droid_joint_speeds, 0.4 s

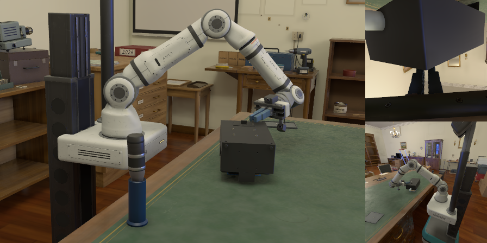R joints -18 48 90 -50 108 -31, 540 -12 141, -41 -90 -18, 91 -41 0, 6. Torso joints 380. Base. Camera 771 -1409 461, -31 92 -24, 94 33 3

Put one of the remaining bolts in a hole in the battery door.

[0.01, 0.02, -0.03, -0.01, 0.00, -0.02, 1.00, 0.000, 0.000, 0.000, 0.000]
